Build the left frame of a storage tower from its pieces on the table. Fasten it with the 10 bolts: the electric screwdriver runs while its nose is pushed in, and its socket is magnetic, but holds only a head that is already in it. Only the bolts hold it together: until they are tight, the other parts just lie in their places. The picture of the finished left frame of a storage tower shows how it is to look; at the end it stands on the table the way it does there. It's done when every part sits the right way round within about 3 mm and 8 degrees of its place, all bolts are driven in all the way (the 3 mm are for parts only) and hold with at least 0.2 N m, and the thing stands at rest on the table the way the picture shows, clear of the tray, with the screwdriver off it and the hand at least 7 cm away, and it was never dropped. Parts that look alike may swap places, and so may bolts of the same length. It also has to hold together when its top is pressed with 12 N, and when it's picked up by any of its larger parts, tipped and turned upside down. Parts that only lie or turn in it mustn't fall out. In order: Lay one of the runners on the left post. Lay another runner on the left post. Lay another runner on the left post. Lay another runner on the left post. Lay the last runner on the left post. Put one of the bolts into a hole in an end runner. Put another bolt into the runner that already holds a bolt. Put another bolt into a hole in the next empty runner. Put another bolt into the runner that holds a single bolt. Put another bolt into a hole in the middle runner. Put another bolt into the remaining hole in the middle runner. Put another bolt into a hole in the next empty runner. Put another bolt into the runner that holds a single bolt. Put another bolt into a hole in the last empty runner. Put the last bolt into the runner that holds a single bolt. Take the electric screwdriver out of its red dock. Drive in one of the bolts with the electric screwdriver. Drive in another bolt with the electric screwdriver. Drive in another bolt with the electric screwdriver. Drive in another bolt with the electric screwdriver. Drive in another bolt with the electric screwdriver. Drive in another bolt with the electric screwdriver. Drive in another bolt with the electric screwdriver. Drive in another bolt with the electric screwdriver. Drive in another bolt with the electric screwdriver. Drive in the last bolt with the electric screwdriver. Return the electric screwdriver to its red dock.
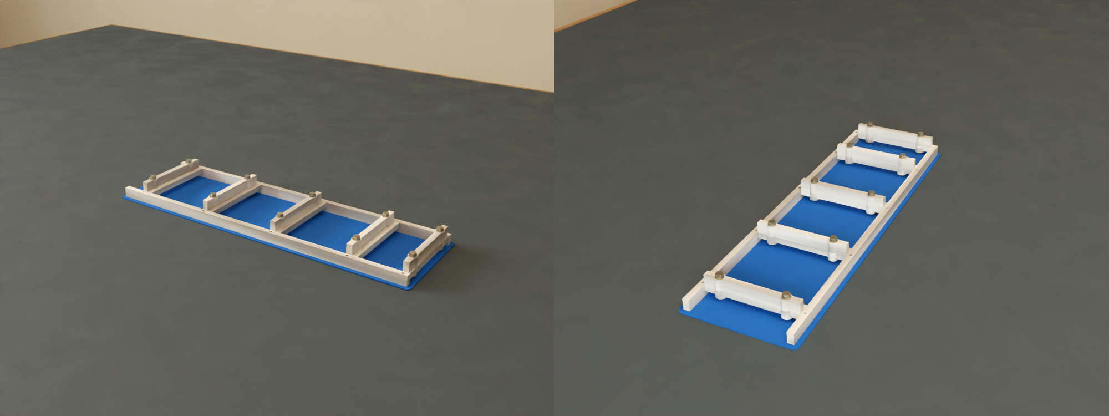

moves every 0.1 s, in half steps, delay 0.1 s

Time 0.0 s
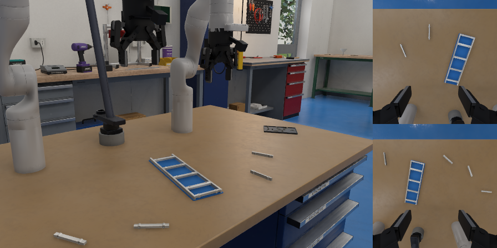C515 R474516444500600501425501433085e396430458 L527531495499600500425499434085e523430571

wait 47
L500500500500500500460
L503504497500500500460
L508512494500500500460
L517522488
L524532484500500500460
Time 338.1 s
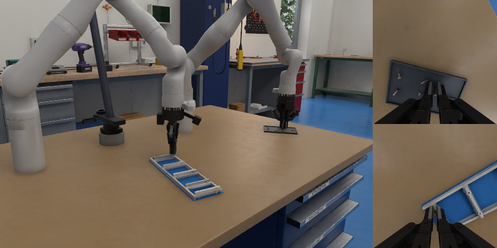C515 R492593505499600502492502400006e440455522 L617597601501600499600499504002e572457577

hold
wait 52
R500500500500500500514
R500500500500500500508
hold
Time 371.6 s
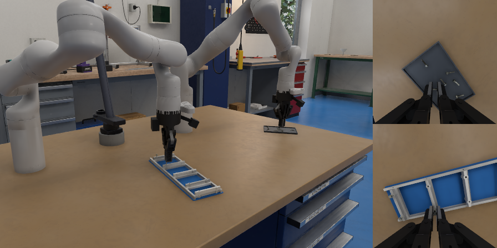C515 R489591482498600501524502403006e448495416 L614593600499600500424499435008e572469551

hold
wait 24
R500502500
R500504500
R500506500
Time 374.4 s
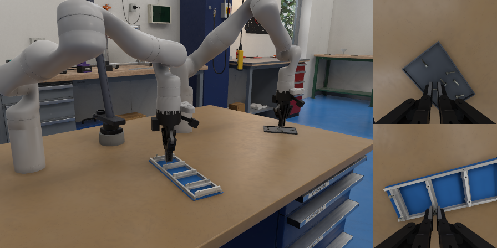C515 R489591482498600501524502403006e448495416 L614593600499600500424499435008e572469551

R500506500
R500506500
R499504501
R499504501
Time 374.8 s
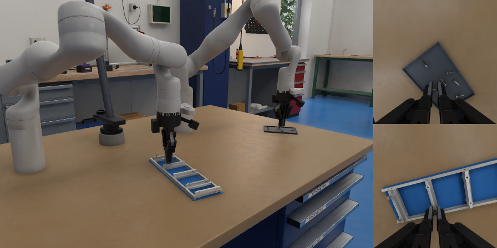C515 R489592482498600501524502403006e448496416 L614593600499600500424499435008e572469551

R500504500
R500506497
hold
hold
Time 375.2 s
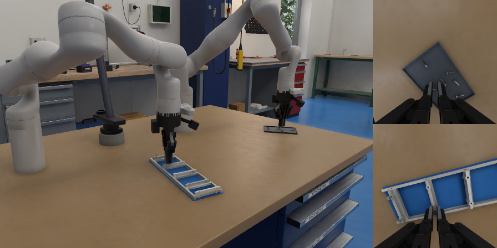C515 R489592482498600501524502403006e448496416 L614593600499600500424499435008e572469551

R500504500
hold
hold
hold
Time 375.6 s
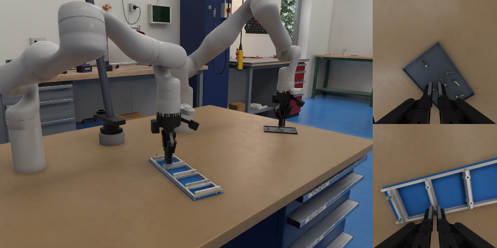C515 R489593482498600501524502403006e448496416 L614593600499600500424499435008e572469551

hold
hold
hold
hold
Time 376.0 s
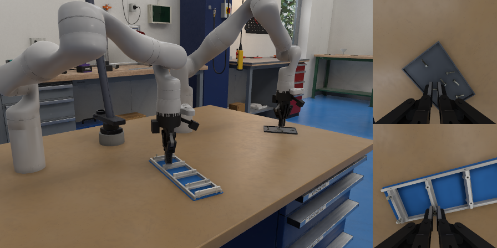C515 R489593482498600501524502403006e448496416 L614593600499600500424499435008e572469551

hold
hold
hold
hold
hold
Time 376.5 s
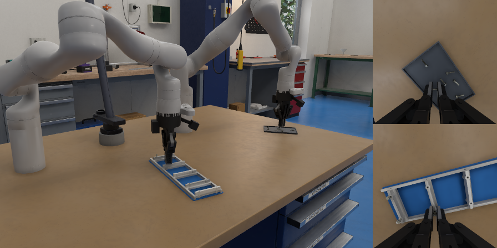C515 R489593482498600501524502403006e448496416 L614593600499600500424499435008e572469551

hold
hold
hold
hold
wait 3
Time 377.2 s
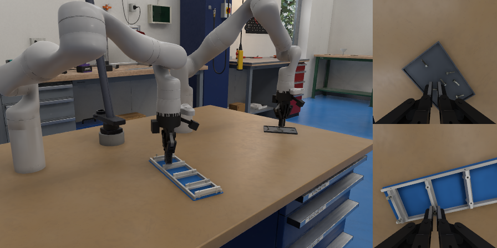C515 R489593482498600501524502403006e448496416 L614593600499600500424499435008e572469551

hold
hold
hold
hold
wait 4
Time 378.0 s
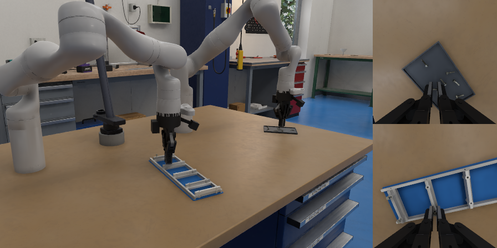C515 R489593482498600501524502403006e448496416 L614593600499600500424499435008e572469551

hold
R500504500500504500500
R499504499500514500500
R500504497500528500500
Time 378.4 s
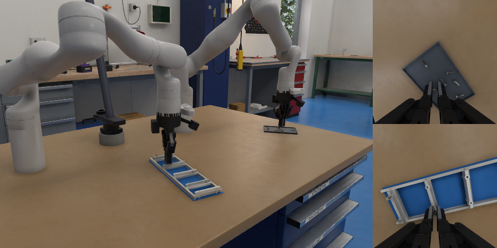C515 R489593482498600501521502402006e448496416 L614593600499600500424499435008e572469551

R500504497500544500500e491454516
R500504497500556500500e485418533
R498504496500562500500e484406549
R498504496500562500500e485410554
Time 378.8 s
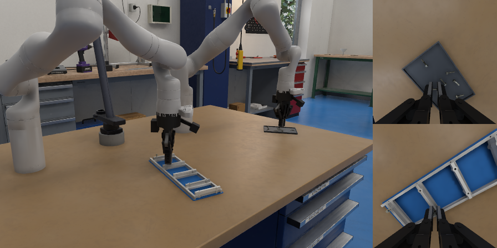C515 R489593481498600502487502401006e446487419 L614593600499600500424499435008e572469551

R497504494500560500500e486422556
R497504494499558499500
R496504496499558499500
R496504496499558501500
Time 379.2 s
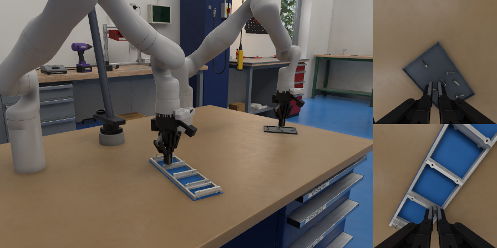C515 R489593480500600503446502416006e443471430 L614593600499600500424499435008e572469551

R496504496499558501500
R494504497499558501500
R493504496500558500500
R493504496500560500500
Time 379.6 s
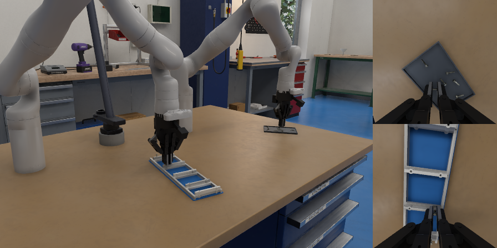C515 R488593479501600502415502447006e442466434 L614593600499600500424499435008e572469551

R491504497499560501500
R493504499499560501500
R493504499500560503500
R493506499500562503500
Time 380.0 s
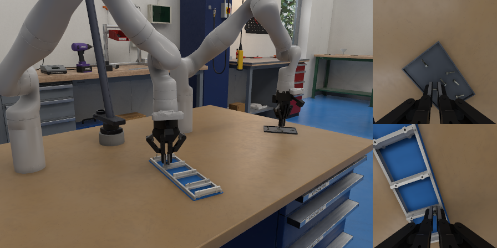C515 R487593479502600502401502489006e441461440 L614593600499600500424499435008e572469551

R492506500499562501500
R492506500499560501500
R493506502500560500500
R493506502500560500500
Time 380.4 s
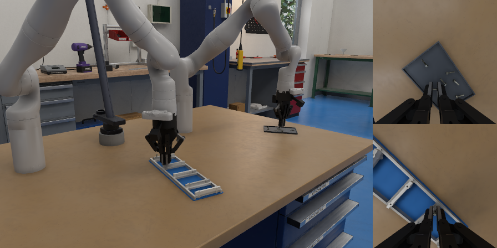C515 R485593479502600502406502534006e440457446 L614593600499600500424499435008e572469551

R493506502500560503500
R494504503500560503500e505494524
R494504503499560501500
R494504503499560501500
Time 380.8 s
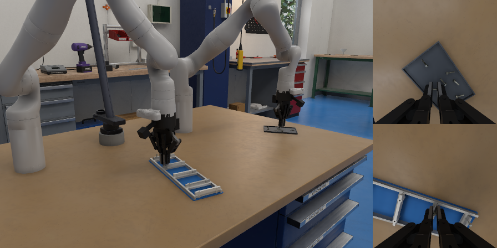C515 R484593479503600500430502571006e440453451 L614593600499600500424499435008e572469551

R494504503501562501500
R496504504500562500500
R495504506499560501500
R496504504499560501500
